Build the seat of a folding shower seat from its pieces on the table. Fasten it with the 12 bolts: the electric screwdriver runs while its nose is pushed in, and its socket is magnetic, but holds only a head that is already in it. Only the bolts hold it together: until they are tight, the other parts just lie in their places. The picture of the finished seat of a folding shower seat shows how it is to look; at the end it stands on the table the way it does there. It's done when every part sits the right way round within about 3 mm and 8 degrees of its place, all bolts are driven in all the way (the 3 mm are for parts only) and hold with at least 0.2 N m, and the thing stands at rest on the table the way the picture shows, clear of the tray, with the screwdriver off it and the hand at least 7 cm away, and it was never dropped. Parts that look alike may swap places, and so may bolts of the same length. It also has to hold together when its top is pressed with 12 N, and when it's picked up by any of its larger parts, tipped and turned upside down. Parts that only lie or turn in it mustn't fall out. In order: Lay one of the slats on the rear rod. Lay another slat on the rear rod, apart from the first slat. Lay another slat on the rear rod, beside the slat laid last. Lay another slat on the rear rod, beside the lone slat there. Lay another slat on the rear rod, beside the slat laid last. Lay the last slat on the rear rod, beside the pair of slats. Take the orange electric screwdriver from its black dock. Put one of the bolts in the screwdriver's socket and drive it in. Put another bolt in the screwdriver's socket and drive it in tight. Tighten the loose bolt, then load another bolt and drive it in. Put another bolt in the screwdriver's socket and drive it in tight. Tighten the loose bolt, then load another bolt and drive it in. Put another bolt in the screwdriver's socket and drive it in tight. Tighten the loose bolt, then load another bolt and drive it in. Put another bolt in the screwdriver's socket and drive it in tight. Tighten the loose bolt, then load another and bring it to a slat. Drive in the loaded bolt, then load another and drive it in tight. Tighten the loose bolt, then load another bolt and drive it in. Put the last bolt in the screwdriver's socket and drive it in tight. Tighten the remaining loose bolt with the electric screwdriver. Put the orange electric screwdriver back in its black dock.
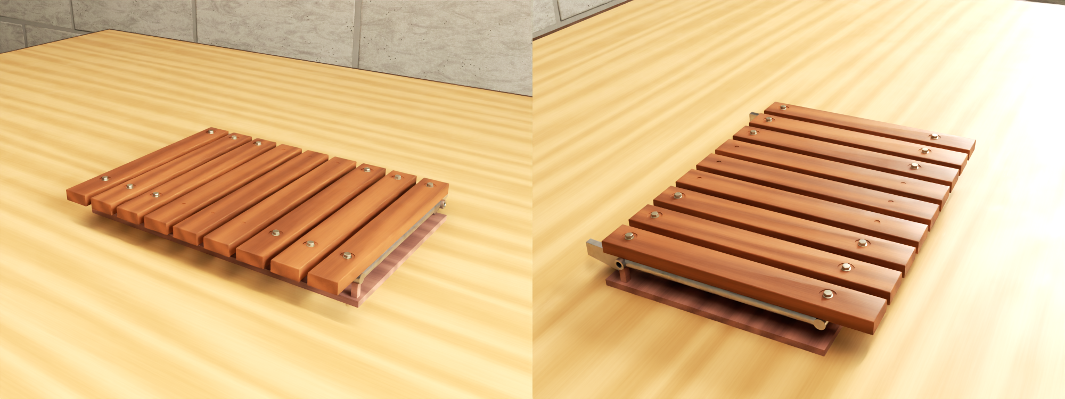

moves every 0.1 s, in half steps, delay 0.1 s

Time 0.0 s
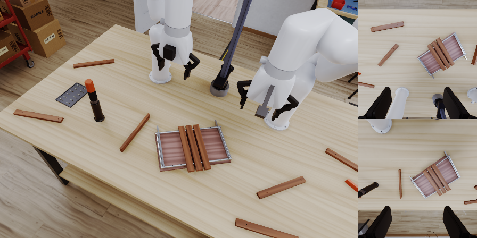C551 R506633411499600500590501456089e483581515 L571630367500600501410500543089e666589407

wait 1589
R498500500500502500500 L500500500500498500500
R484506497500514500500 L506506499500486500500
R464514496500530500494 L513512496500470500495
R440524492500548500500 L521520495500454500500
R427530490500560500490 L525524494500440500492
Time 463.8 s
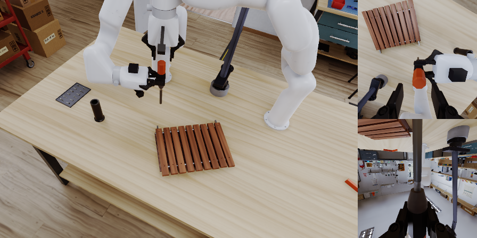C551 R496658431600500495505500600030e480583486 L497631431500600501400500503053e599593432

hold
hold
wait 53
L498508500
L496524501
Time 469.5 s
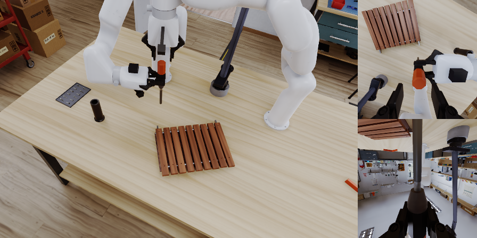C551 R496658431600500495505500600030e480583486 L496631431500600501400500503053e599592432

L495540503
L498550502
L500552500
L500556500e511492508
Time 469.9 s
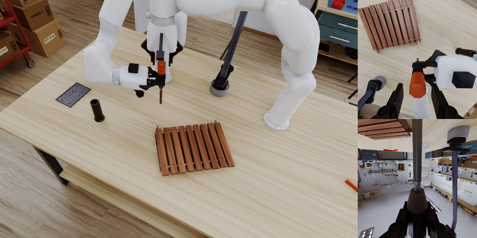C551 R496658431600500495505500600030e480583486 L496638431500600501400500503053e600592432

L499550504
L497538504
L498518498
L500508500
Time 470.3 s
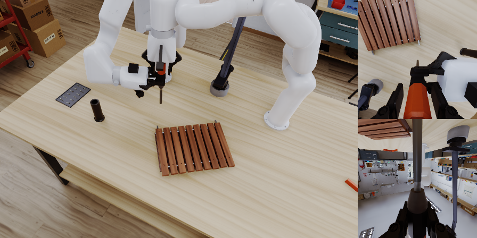C551 R496658431600500495505500600030e480583486 L495649431500600501400500503053e602591433

hold
hold
L500500500500500500460
L500500500500500500460
L500500500500500500460
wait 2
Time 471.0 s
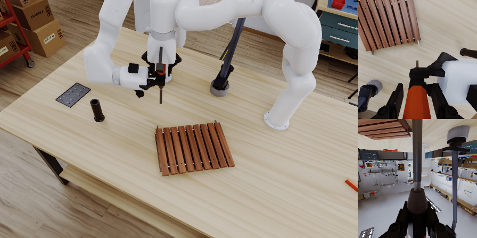C551 R496658431600500495505500600030e480583486 L495650432500600501400500503053e602591433

hold
L500500500500500500460
L500500500500500500465
hold
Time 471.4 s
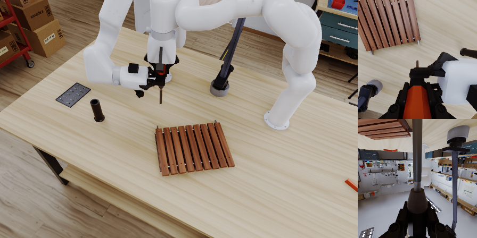C551 R496658431600500495505500600030e480583486 L495650432500600501400500503031e602591433

hold
hold
hold
hold
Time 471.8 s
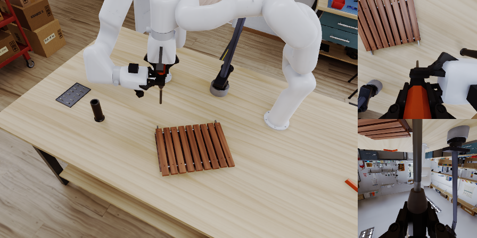C551 R496658431600500495505500600030e480583486 L495650432500600501400500503031e602591433

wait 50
R500500500500500500522
hold
hold
hold
hold
hold
hold
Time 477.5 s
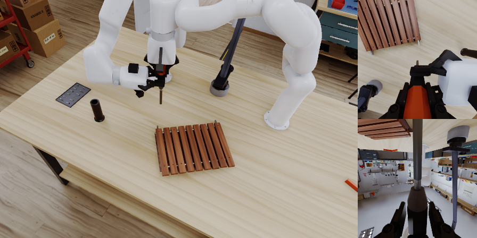C551 R496658431600500495505500600052e480583486 L495650432500600501400500503031e602591433

hold
hold
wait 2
R486500500
R463500502
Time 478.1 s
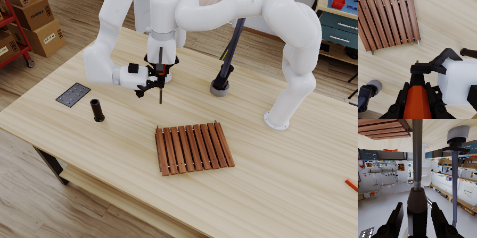C551 R495658431600500495505500600052e480583486 L495650432500600501400500503031e602591433

R441502502
R431502501498500502495e480518458
R426510506486496510500
R425518514470490519489
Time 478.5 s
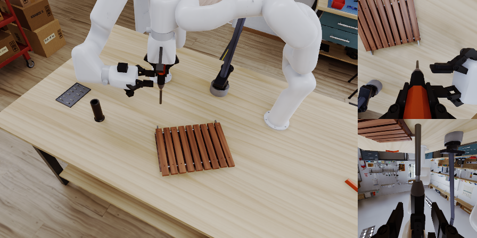C551 R482659432600503496504504600052e476586479 L495650432500600501400500503031e602591433

R421528524454486531500
R419534527441482541482
R412540530432478546500
R414542530434474546476
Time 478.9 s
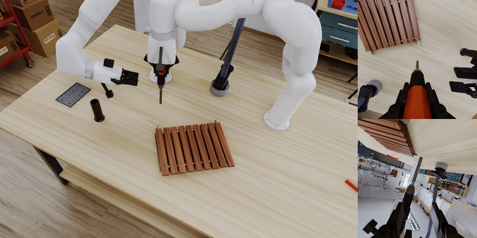C551 R464666437596528501487542590044e474587480 L495650432500600501400500503031e602591433

R412542532434468546500
R414540530438464547487
R414542530442456547500
R414540530446452546494
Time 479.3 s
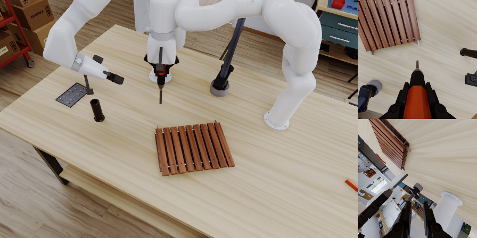C551 R446675444582558504450567556022e474585484 L495650432500600501400500503031e602591433

R412542532448446546500
R414540532454442543495
R411540534458436544500
R412540532463434543500
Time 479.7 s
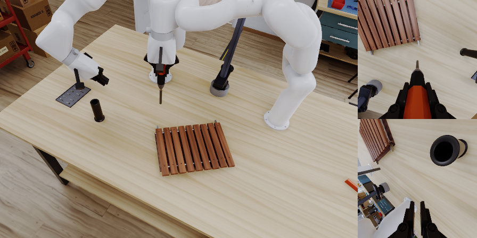C551 R427683451558581508419558505011e476583489 L495650432500600501400500503031e602591433

R410540532469432543500
R414540528475430542500
R416538529481428541500
R414538532487424540503
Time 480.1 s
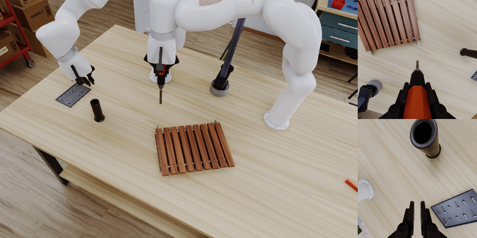C551 R411691456531594512415533459011e477583491 L495650432500600501400500503031e602591433

R414538532493422541503
R416540529495424540503
R429542525498438534503
R455544517498458524494
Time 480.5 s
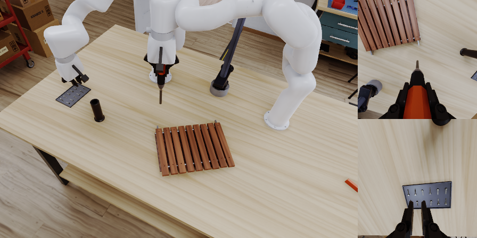C551 R391699463494599514447509415014e476583492 L495650432500600501400500503031e602591433

R479548507500476514500
R491546503
R499532496500498502504
hold
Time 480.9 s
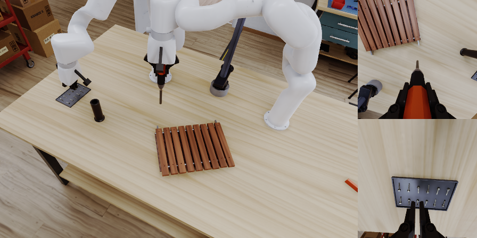C551 R387707464487598513457506410008e473584488 L495650432500600501400500503031e602591433

hold
R502500498
hold
hold
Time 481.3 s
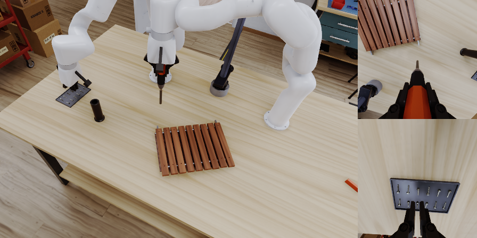C551 R387708464487598513457506410008e472585487 L495650432500600501400500503031e602591433

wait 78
R500506500
R500522500
R502530500
R502526500498498500500
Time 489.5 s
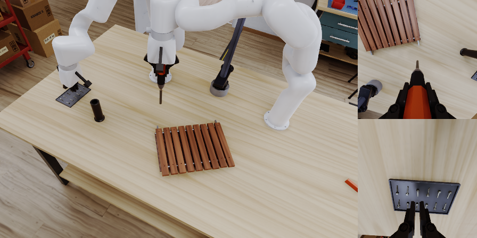C551 R388711464487598513457506410008e470586485 L495650432500600501400500503031e602591433

R500516498498498500500
R502512498
R500508498
R500508502e500504488
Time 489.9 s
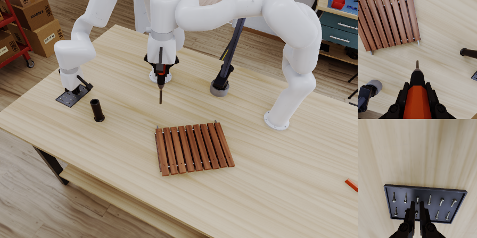C551 R388714464488598512457506410008e469587483 L495650432500600501400500503031e602591433

R502510500
R502510500
R498506500
R500504500
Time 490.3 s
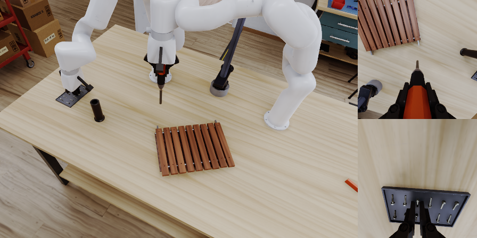C551 R388716464488599512457505410008e468588481 L495650432500600501400500503031e602591433

hold
R500504502500500500492
hold
hold
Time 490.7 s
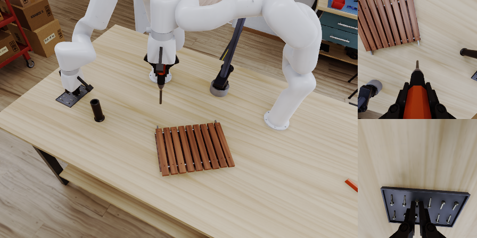C551 R388716464488599511457505410005e468588481 L495650432500600501400500503031e602591433

R502504502
hold
hold
hold
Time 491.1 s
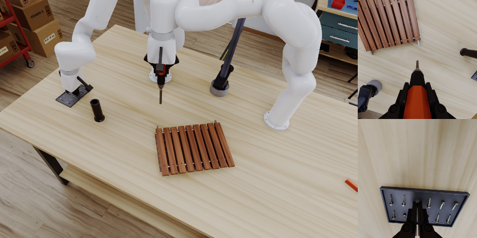C551 R388716464487599511457505410001e468588481 L495650432500600501400500503031e602591433

hold
hold
hold
hold
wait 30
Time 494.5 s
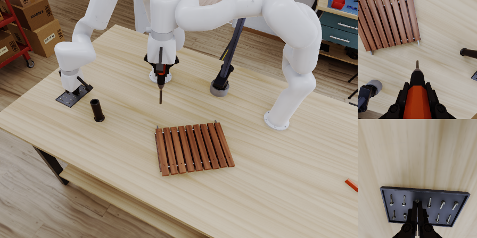C551 R388716464487599511457505410001e468588481 L495650432500600501400500503031e602591433

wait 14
R502500502 L498496500
R502484500 L490488498
R504462501 L482480497
R516454499497500495500 L482482497
R538466502494500485500 L486492500
